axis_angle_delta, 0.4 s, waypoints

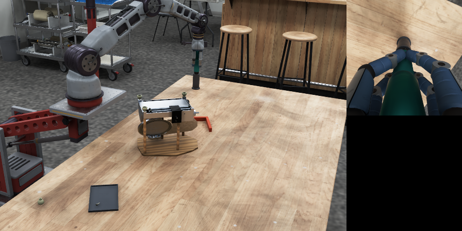R 597 665 145, 0 0 -100, -34 94 0, 0, tips 21 -5 144, 18 8 146, -18 5 145, -18 -7 145. Base. Camera 1390 -1491 825, -36 84 -40, 91 41 2

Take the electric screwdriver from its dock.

position: 0.0 0.0 4.5; rotation: -0.36 -0.50 -0.79 0.1; thumb: -0.2 1.8 -1.2; index: 0.0 -3.4 -2.3; middle: 0.0 -3.0 -2.1; ring: 0.0 3.2 -2.2
base: 0.0 0.0 0.0
